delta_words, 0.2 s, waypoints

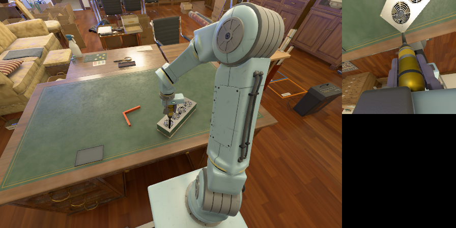R -19 517 459, -2 100 -8, 98 4 20, 33. Base. Camera 1524, 0 76 65, 100 0 0

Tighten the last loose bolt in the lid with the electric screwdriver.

R left 5 near 8 tipaway 3 tipright 2 close 32 B500500500
